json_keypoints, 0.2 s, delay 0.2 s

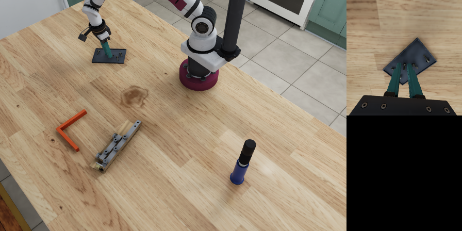R 214 -367 32, -10 1 -99, -9 -100 0, 17. Camera 710 585 940, -41 -43 -80, -72 69 0
{"arm": {"points": [226.5, -368.5, 151.4, 215.6, -348.8, 32.1, 212.3, -385.2, 32.0]}}

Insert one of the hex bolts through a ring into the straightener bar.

{"arm": {"points": [227.3, -369.3, 137.6, 215.9, -354.6, 18.3, 213.5, -381.0, 18.2]}}
